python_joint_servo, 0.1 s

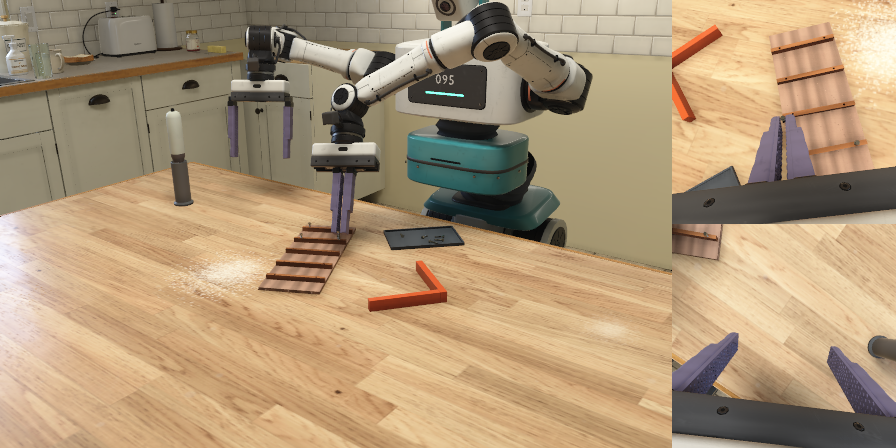R joints 137 73 -121 116 -76 83 13, 424 -328 889, 21 11 -97, 46 -89 0, 117. L joints 119 -4 -124 86 -88 71 109, 548 18 816, 47 26 -84, 42 -91 -5, 6. Torso joints 204. Base. Camera 1455 799 1275, -71 -62 -35, -65 76 -3
right.servo_j([2.383, 1.276, -2.119, 2.024, -1.324, 1.456, 0.228])
right.gripper.move(0.117)
left.servo_j([2.071, -0.073, -2.161, 1.496, -1.529, 1.248, 1.905])
left.gripper.move(0.006)
torso.move(0.204)
base.move(0.000, 0.000, 0.000)

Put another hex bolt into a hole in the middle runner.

left.servo_j([2.058, -0.110, -2.207, 1.509, -1.629, 1.204, 2.061])
left.gripper.move(0.005)
